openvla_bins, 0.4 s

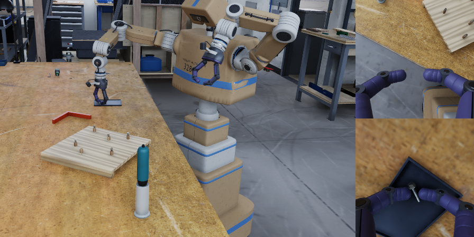R -421 -79 2076, -5 94 35, -68 -29 67, 10, tips 0 -13 130, 0 13 130. L 86 -130 1443, -43 90 -5, -69 -29 67, 23, tips 0 20 130, 0 -19 131. Base. Camera 1440, 5 -93 -35

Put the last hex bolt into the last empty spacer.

128 129 128 128 128 128 0 128 133 125 128 121 124 128 128 128 128 128 128 46 128 128 128 128 128 128 128 128 128
